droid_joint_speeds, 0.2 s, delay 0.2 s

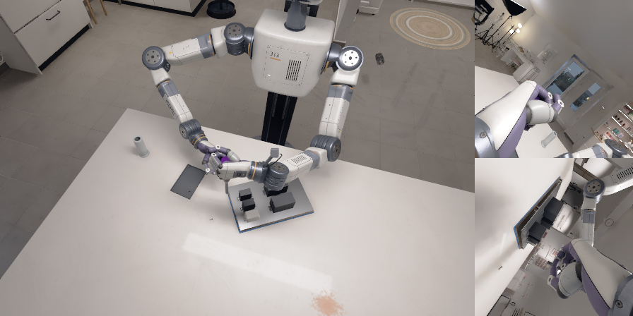R joints 68 63 -101 109 -125 -17 109, 564 -147 888, 93 31 -19, -31 95 0, 0, tips 18 40 106, 19 53 107, 6 44 67, -10 41 59, -21 40 54. L joints 49 4 -33 74 109 -49 16, 589 -138 1094, -49 -87 2, -86 47 -19, 0, tips 37 -65 102, 20 -36 71, 5 -34 71, -9 -29 69, -21 -28 68. Torso joints 650. Base. Camera 1045 81 1784, -54 -16 -83, -30 95 2

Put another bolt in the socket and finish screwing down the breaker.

[0.31, -0.13, -0.35, -0.19, -0.34, -0.22, 0.39, 1.00, 0.000, 0.000, 0.000, 0.000, 0.000, 0.000, 0.000, 0.000, 0.000, 0.000, 0.000, 0.000, 0.000, 0.000, 0.000, 0.00, 0.00, 0.00, 0.00, 0.00, 0.00, 0.00, 1.00, 0.000, 0.000, 0.000, 0.000, 0.000, 0.000, 0.000, 0.000, 0.000, 0.000, 0.000, 0.000, 0.000, 0.000, 0.000, 0.000, 0.000, 0.000, 0.00]
